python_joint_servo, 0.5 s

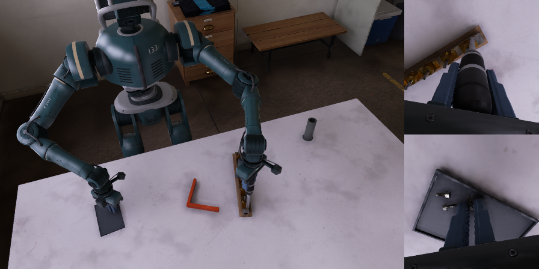R joints 53 47 -80 93 -116 75 91, 442 -242 17, 1 0 -100, 68 73 1, 9. L joints 78 28 -73 50 -104 93 -129, 609 265 188, -3 -1 -100, 51 -86 0, 33. Torso joints 431. Base. Camera 1198 -37 1123, -67 17 -72, 29 96 -5
right.servo_j([0.926, 0.816, -1.389, 1.622, -2.032, 1.301, 1.580])
right.gripper.move(0.009)
left.servo_j([1.356, 0.486, -1.267, 0.881, -1.823, 1.624, -2.247])
left.gripper.move(0.033)
torso.move(0.431)
base.move(0.000, 0.000, 0.000)

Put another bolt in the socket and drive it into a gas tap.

right.servo_j([0.941, 0.806, -1.377, 1.535, -2.001, 1.291, 1.500])
right.gripper.move(0.008)
left.servo_j([1.347, 0.484, -1.268, 0.876, -1.823, 1.612, -2.251])
left.gripper.move(0.000)
